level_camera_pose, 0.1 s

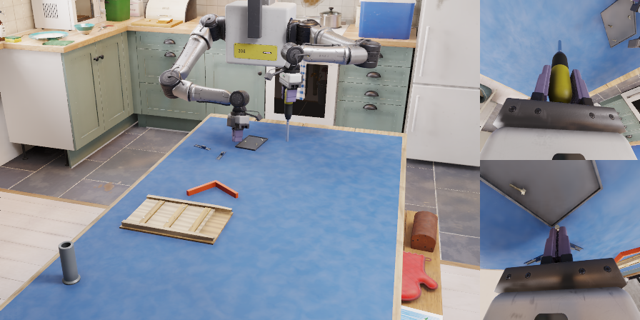R -11 834 2089, -6 97 -24, 59 -16 -79, 2. L 193 608 1960, -3 100 0, -31 -1 95, 32. Base. Camera 877, 0 41 91, 100 0 0
R497709772494597476559484421002 L548652740497600500469499595032 B500500500

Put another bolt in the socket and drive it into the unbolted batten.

R495708770509595471542470414000 L548652740497600500469499595000
